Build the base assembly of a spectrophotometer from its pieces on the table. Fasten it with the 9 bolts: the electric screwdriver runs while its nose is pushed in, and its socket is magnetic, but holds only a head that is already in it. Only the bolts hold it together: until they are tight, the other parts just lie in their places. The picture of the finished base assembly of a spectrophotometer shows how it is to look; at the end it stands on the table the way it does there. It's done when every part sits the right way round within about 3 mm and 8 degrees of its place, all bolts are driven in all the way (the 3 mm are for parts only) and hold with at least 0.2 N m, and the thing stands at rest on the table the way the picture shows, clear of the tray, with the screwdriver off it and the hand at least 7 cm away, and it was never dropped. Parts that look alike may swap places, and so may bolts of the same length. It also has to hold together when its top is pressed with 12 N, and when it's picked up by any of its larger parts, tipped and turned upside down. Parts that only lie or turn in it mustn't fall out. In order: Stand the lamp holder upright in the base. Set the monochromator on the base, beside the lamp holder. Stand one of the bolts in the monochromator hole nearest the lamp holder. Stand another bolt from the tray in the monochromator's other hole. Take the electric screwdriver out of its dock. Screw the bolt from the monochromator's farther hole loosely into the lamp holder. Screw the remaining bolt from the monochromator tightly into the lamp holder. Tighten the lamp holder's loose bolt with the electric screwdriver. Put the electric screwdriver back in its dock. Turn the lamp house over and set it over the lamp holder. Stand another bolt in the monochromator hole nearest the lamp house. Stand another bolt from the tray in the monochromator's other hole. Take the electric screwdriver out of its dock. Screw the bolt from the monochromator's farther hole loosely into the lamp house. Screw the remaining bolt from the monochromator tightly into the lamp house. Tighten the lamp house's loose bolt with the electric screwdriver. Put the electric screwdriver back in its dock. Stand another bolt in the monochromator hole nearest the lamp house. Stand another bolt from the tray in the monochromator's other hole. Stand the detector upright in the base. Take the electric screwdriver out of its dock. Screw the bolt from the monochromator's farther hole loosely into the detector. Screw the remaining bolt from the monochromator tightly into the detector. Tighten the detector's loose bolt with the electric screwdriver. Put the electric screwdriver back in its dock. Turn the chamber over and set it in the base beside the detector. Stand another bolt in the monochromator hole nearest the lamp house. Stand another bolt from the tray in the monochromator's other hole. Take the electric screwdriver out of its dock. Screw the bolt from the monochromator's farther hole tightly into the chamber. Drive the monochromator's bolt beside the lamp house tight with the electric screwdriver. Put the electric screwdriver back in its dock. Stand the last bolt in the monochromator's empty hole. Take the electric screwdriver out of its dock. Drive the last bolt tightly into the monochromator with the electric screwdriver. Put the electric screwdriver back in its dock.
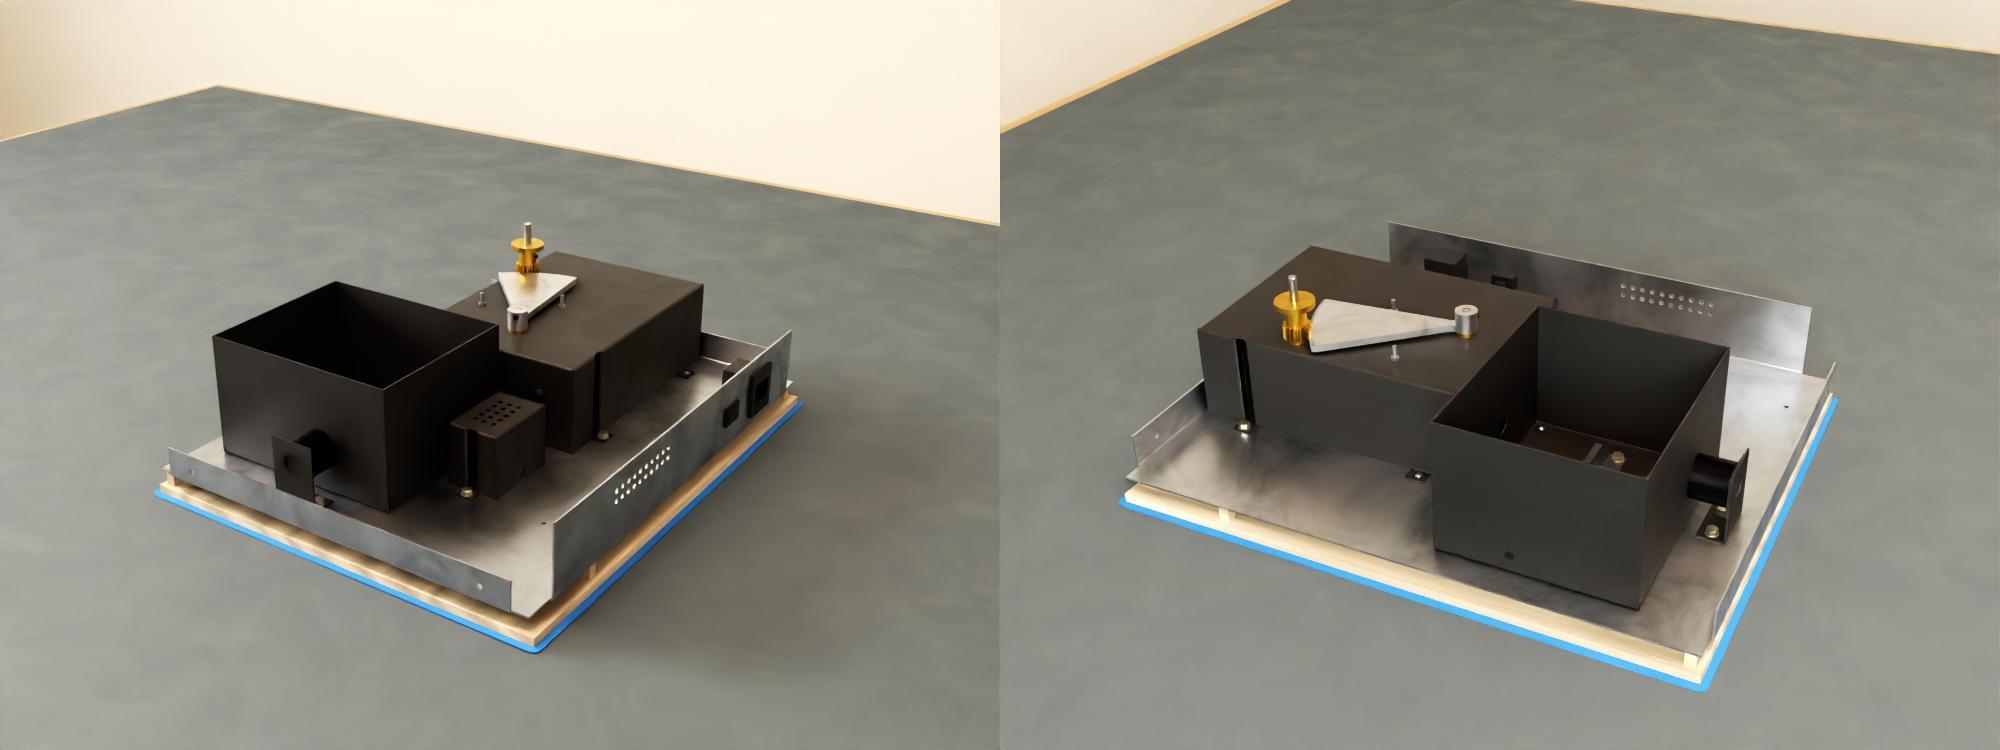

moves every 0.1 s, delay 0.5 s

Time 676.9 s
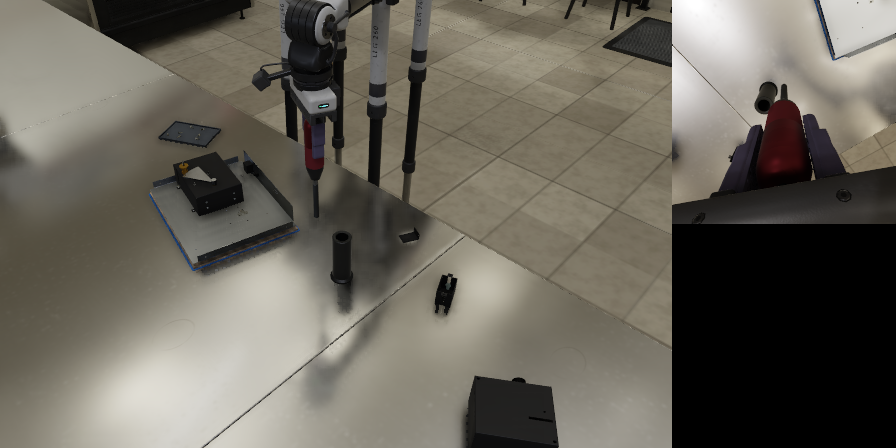C540 R491646471500600500464500593036e532587552

R463499526500509500500
R465500525501509500500
R466501524501509500500
R465500525500509500500
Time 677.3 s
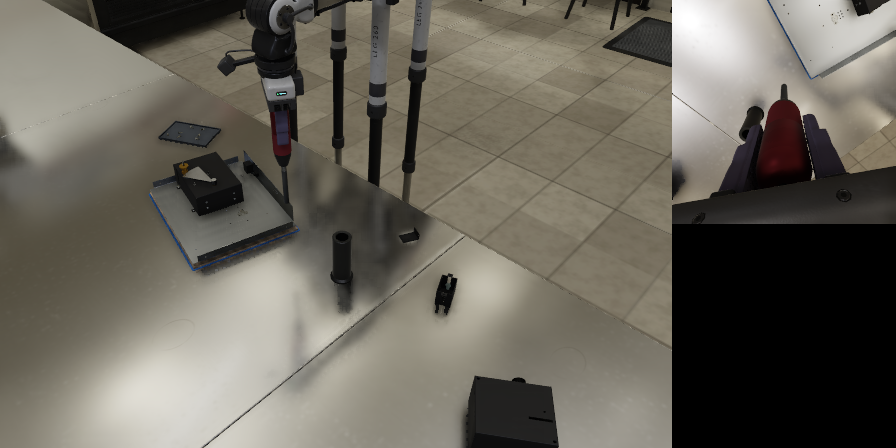C540 R473646483500600500479500598036e532588552

R464499525500509500500e486503491
R464499525500509500500e486514486
R465500525500509500500
R465500525501509500500
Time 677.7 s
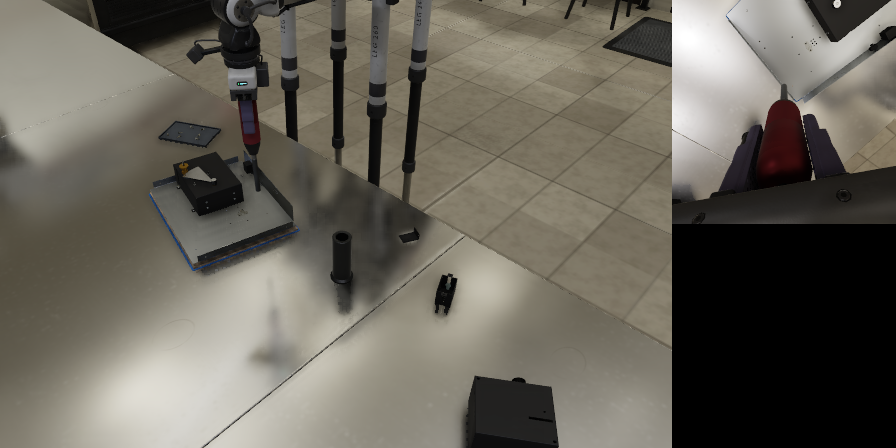C540 R457647494501600501492499600036e529586550

R464499525501508500500
R463499525500508500500
R464500525500509500500
R464500526500509500500
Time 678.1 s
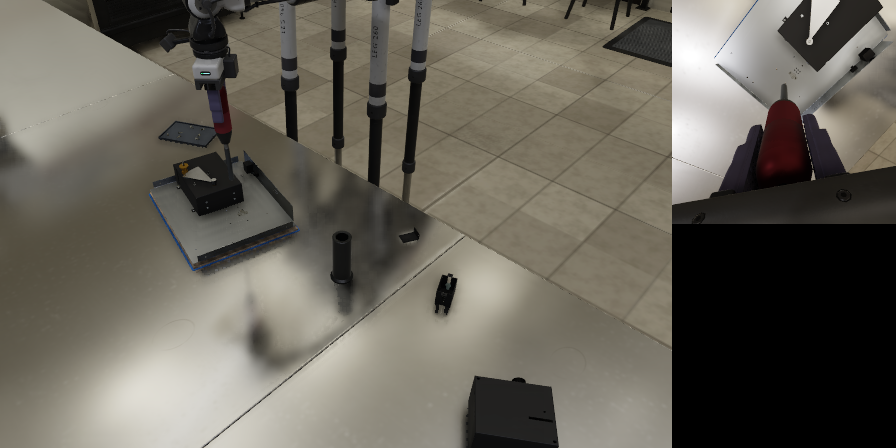C540 R441647505501600500506500600036e523588545

R465501526500509500500
R466505525501508500500
R469511523501507500500
R473520520500507500500
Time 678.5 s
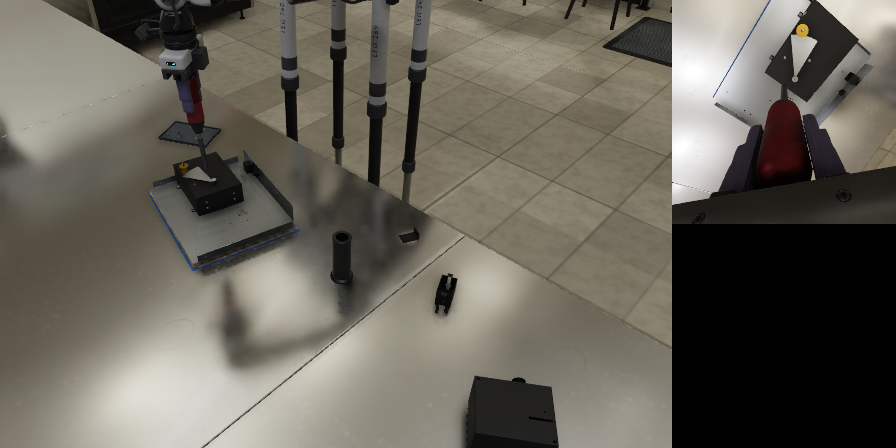C540 R427647514502600501517499599036e513588540

R478527516500506500500
R485529512500504500500
R491527507500502500500
R496521503
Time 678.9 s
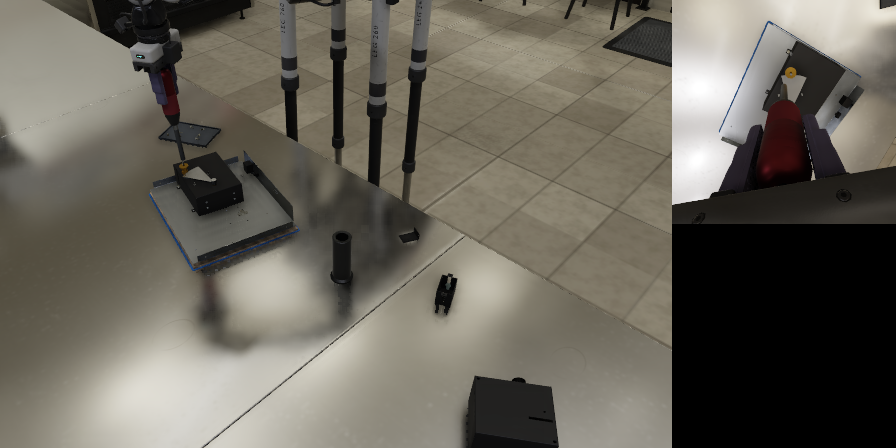C540 R410650527502600501531498595036e500588536

R499513500
R501505499
R501501500
hold
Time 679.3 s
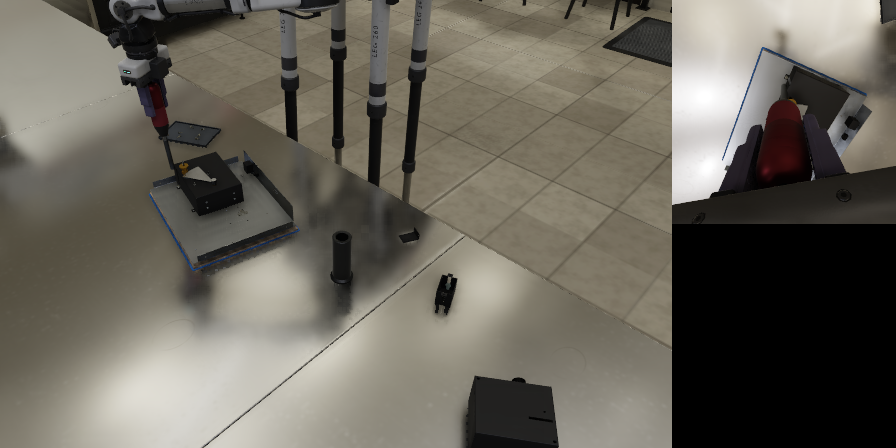C540 R401662533503600501538498592036e490593533

hold
R500498500
hold
hold
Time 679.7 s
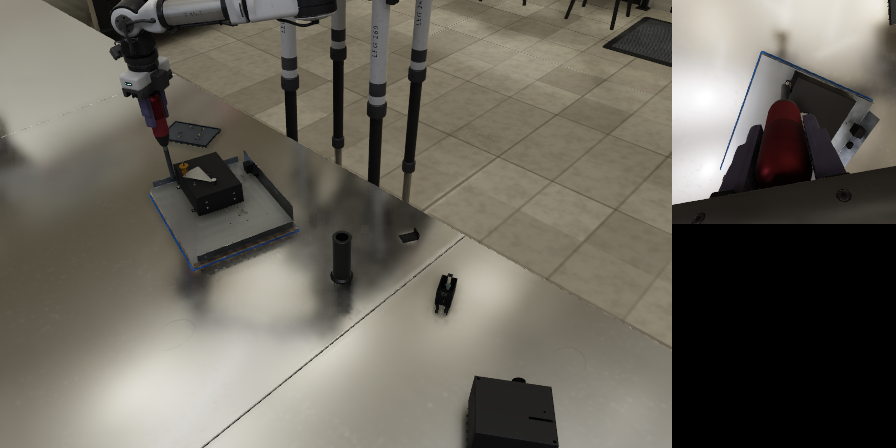C540 R401667533503600501538498592036e489597532

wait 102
R501501500
R502503501500500501500
R503507501
R504509502501500501500
R503509502
R502507501
R501504500
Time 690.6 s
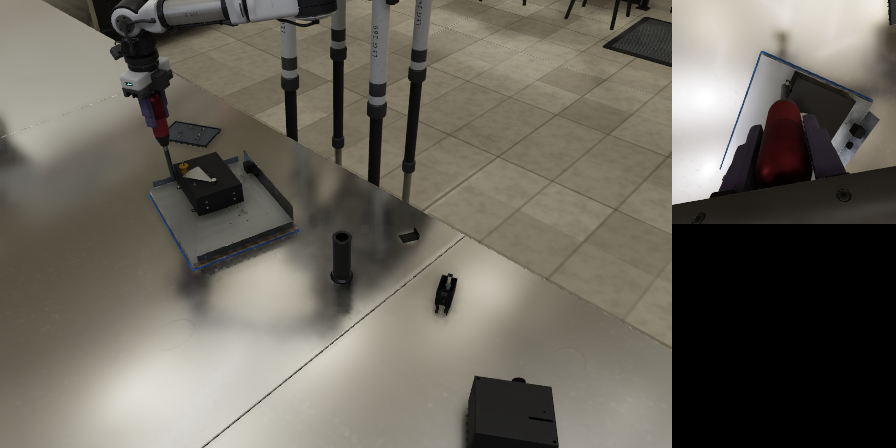C540 R401667533503600501538498592036e489597532

hold
hold
hold
hold
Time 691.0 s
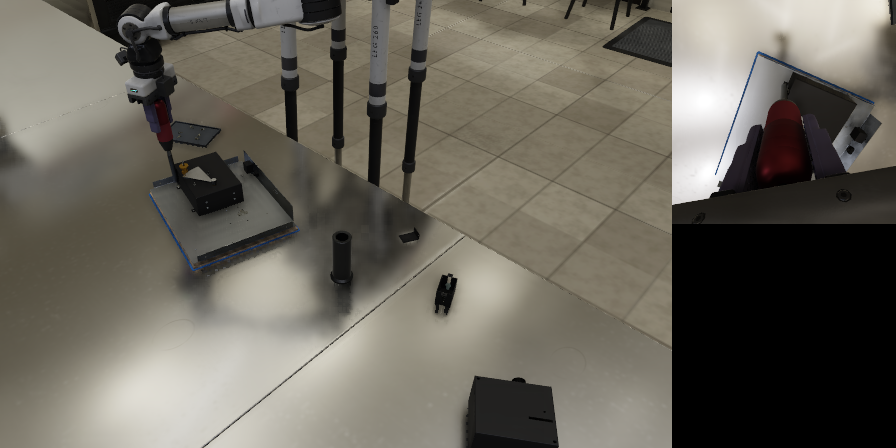C540 R402671534501600502538498592036e491599532

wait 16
R501499501
R501499502499500500500
R501499502
hold
hold
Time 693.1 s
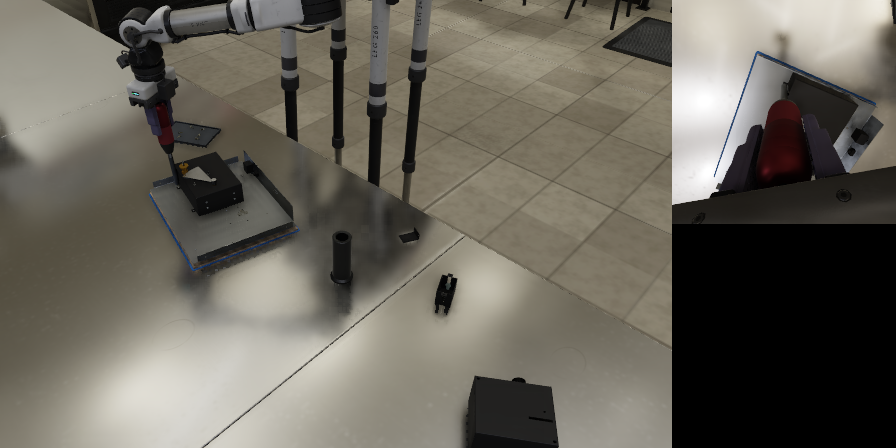C540 R402673534501600502538498592036e491600532

hold
hold
hold
hold
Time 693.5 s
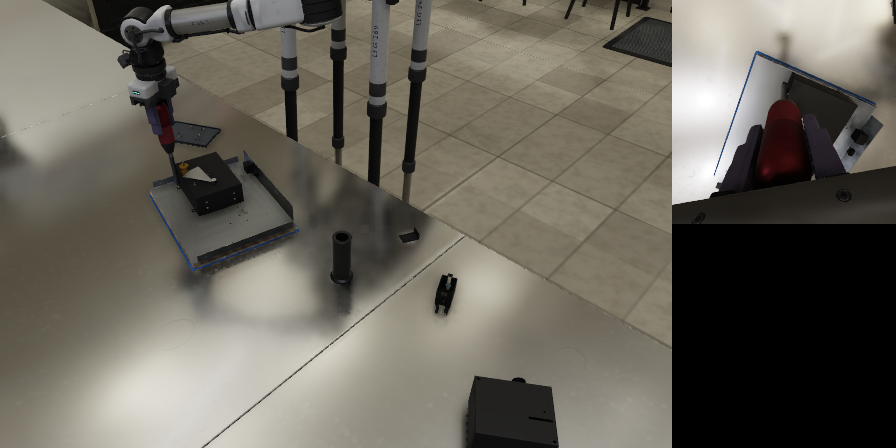C540 R403673534501600501538499592036e491599532

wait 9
R500499499
R500499498501500499500
hold
hold
hold
hold
hold
hold
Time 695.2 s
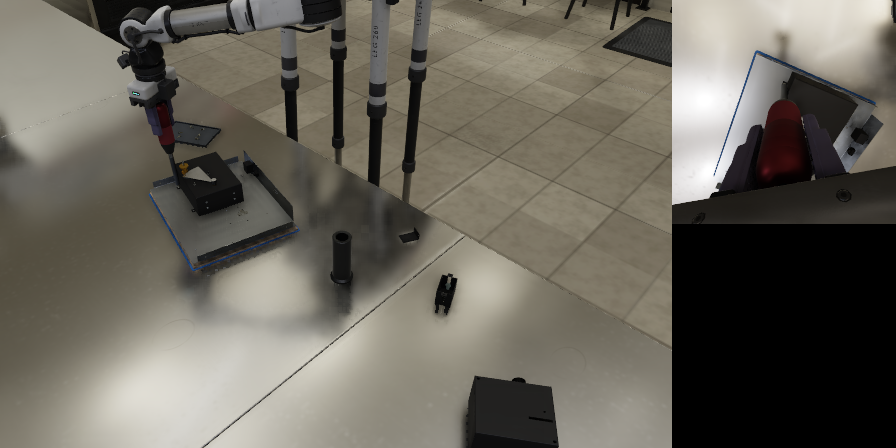C540 R403673534501600501538498592036e491599532

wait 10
R501499500
hold
R501499500500500500500
hold
hold
hold
hold
hold
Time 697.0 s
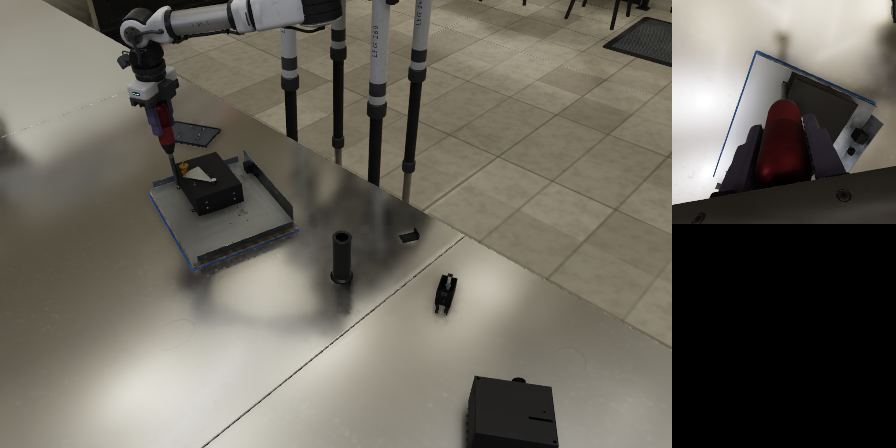C540 R403673534501600502538498592036e491600532

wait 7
R500499501
R499499502499500499500
hold
hold
hold
hold
hold
hold
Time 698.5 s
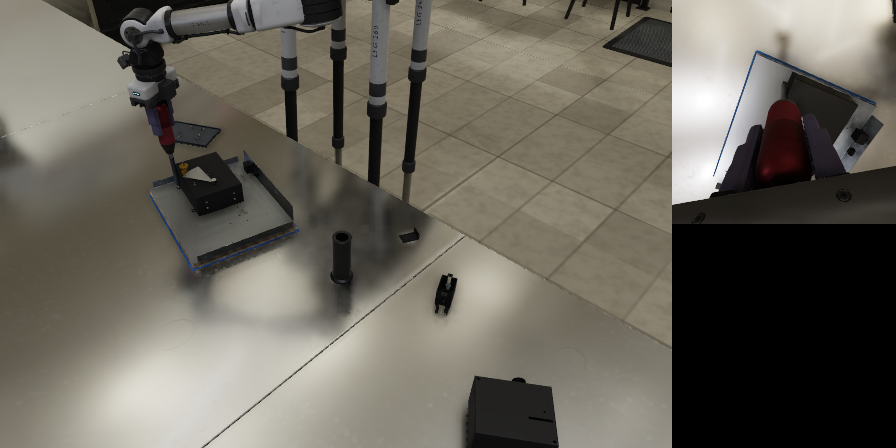C540 R403673534502600501538498592036e491599532

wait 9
R500500500
R500502500e500506500
R500505500
R500505500
R500503500
R500499500
hold
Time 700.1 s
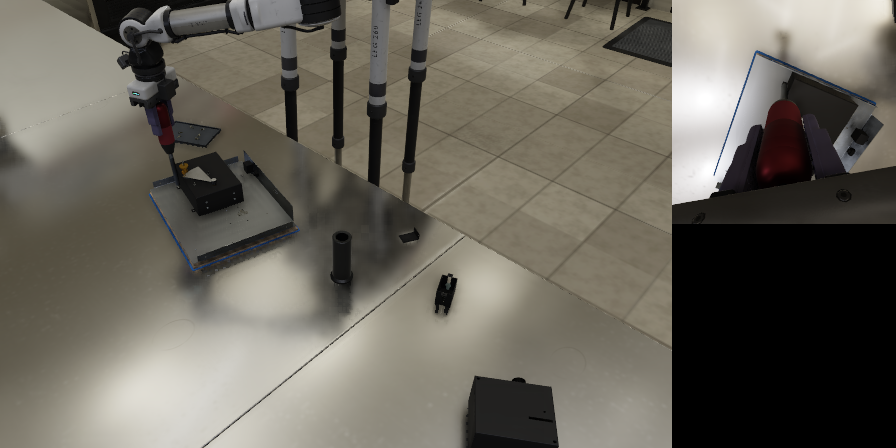C540 R403673534502600501538498592036e491599532

R500499500
hold
hold
hold
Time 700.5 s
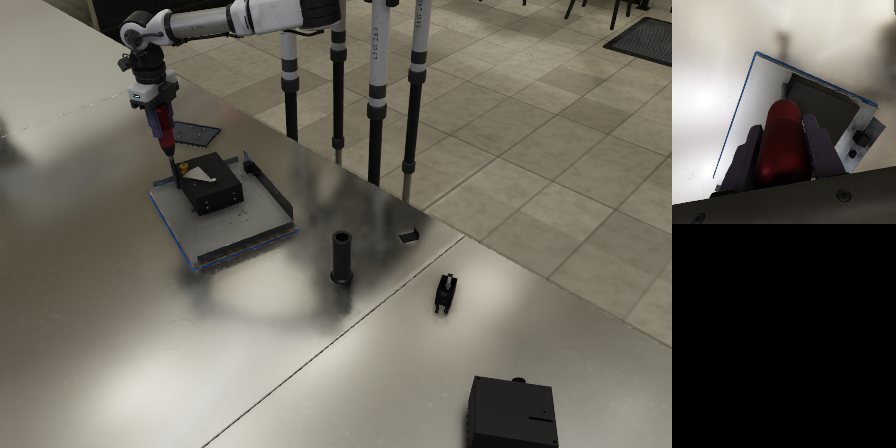C540 R402674534502600501538499592036e491601532

hold
hold
hold
hold
hold
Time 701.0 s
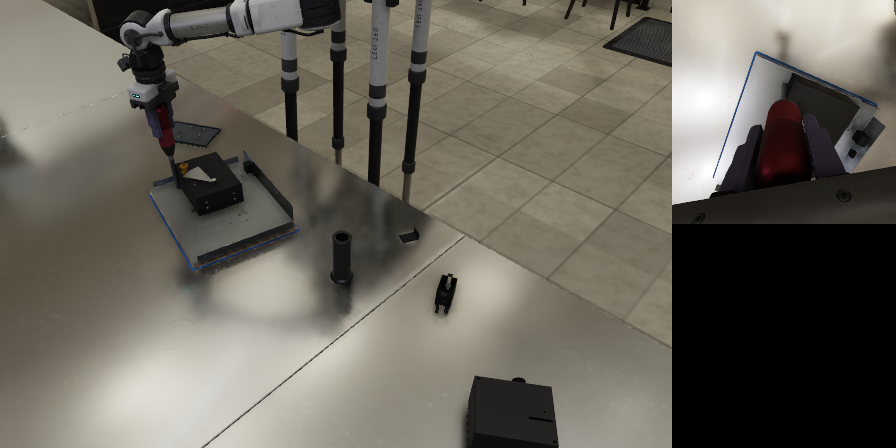C540 R402674534502600501538498592036e491601532

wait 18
R500498500
R500497500
R501495500
R501493500
R500490500
R499488500
R500487501
R500488500
R500490500
R500493500
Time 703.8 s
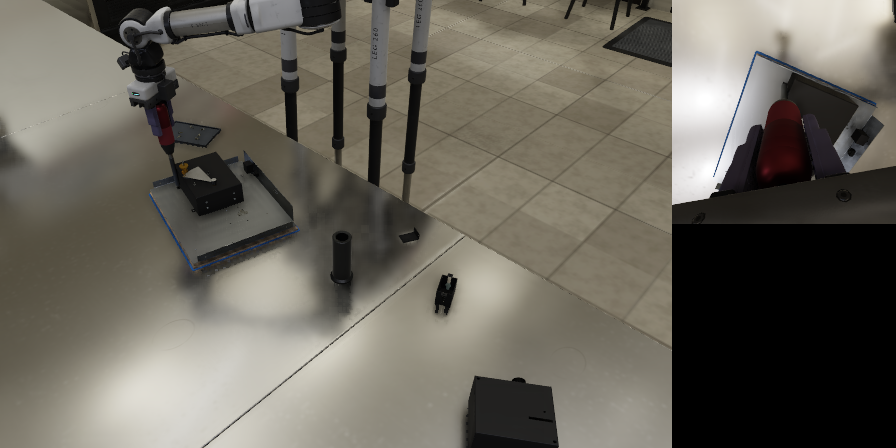C540 R403673534502600501538498592036e491600532

hold
R500498500
hold
hold
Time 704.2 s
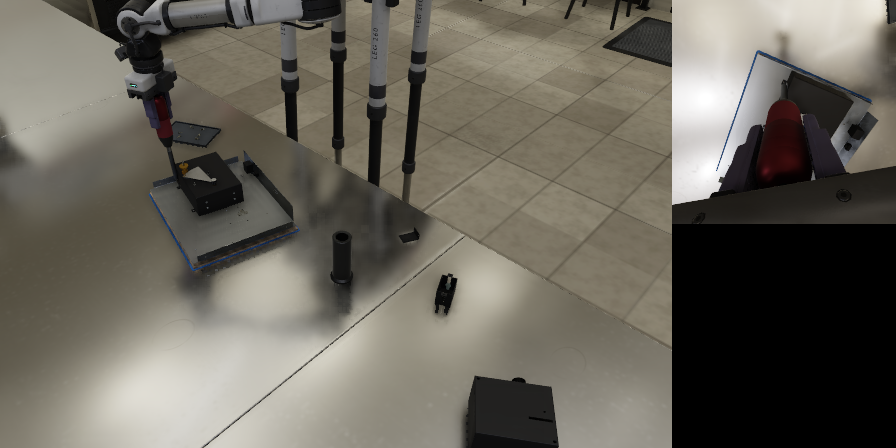C540 R402668534502600501538498592036e491598532

hold
hold
hold
hold
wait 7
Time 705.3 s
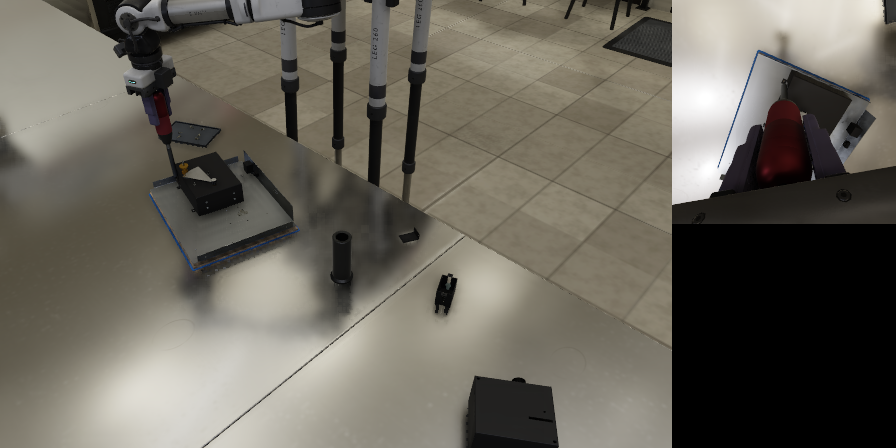C540 R402666534502600501538498592036e491597532

hold
hold
hold
hold
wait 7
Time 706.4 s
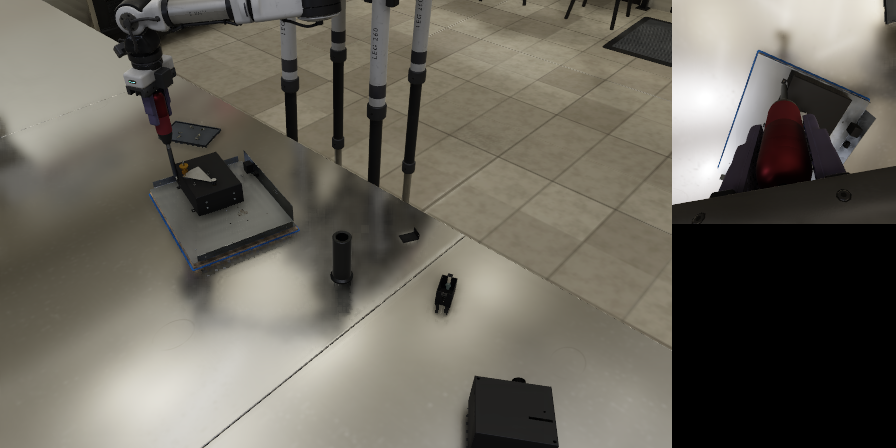C540 R402666534502600501538498592036e491597532

hold
hold
hold
hold
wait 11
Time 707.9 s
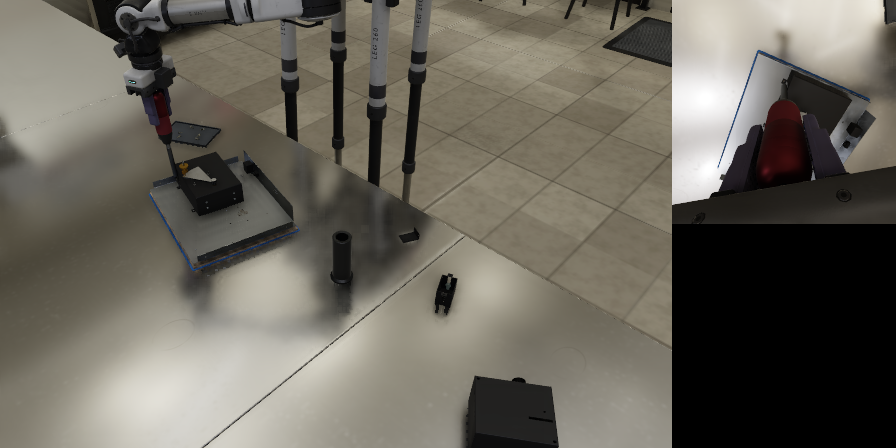C540 R402666534502600501538498592036e491597532

hold
hold
hold
hold
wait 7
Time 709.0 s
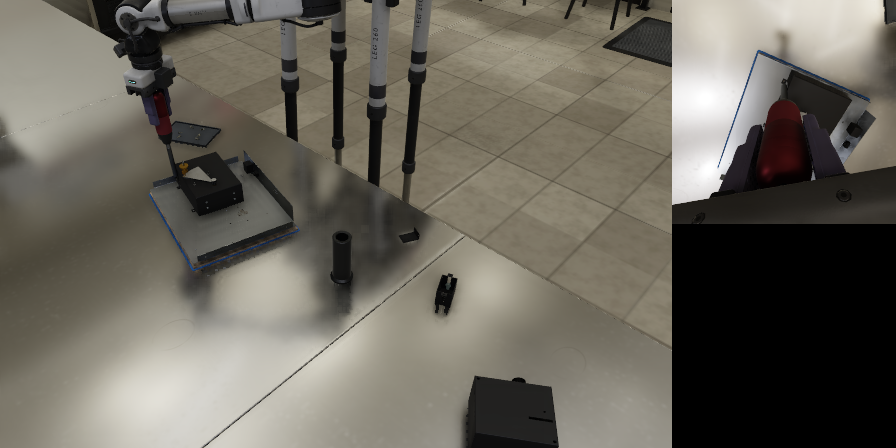C540 R402666534502600501538498592036e491597532

hold
hold
hold
hold
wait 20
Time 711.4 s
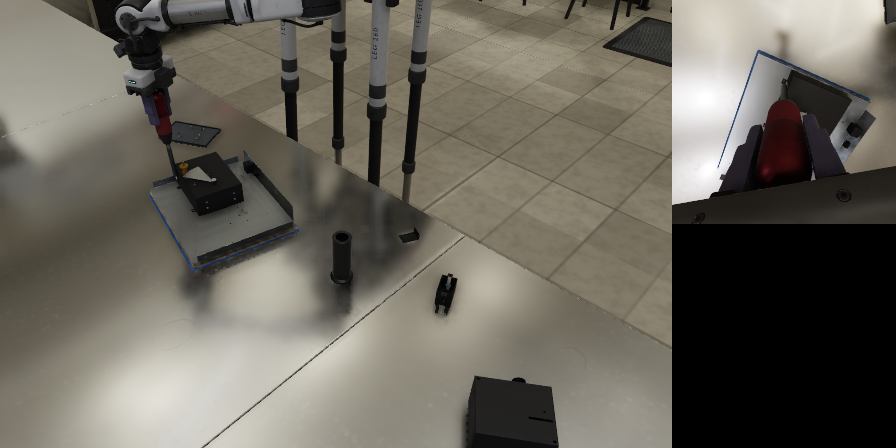C540 R402666534502600501538498592036e491597532

hold
hold
hold
hold
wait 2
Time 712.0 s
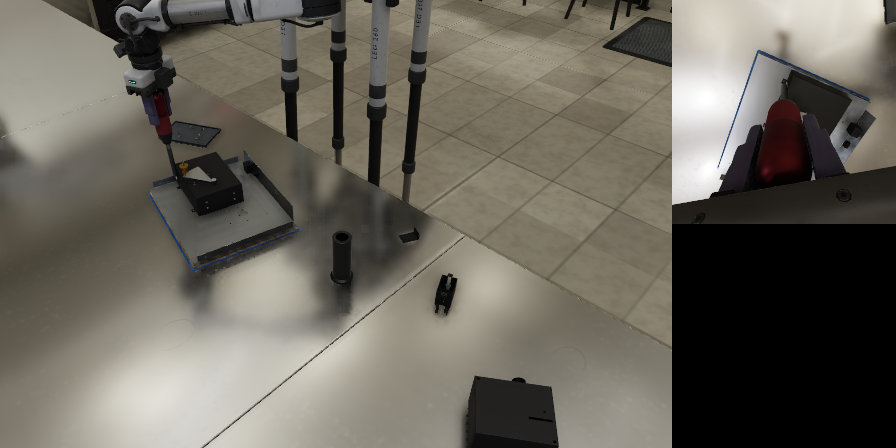C540 R402666534502600501538498592036e491597532

hold
hold
hold
hold
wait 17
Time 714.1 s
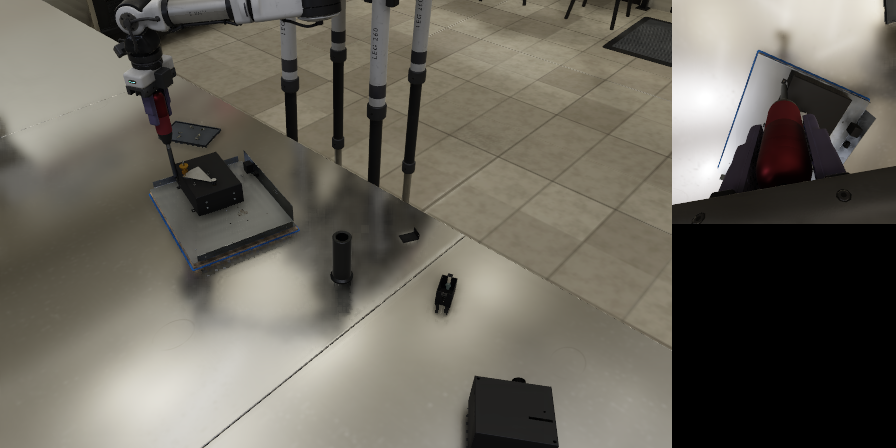C540 R402666534502600501538498592036e491597532

hold
hold
hold
hold
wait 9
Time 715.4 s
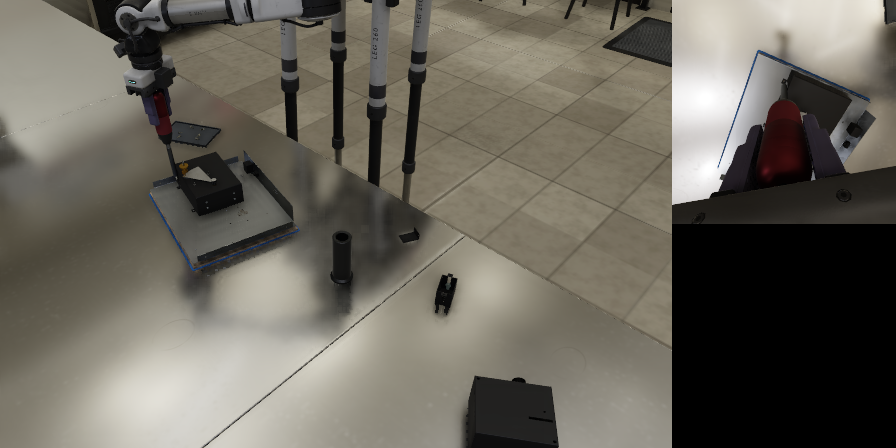C540 R402666534502600501538498592036e491597532

hold
hold
hold
hold
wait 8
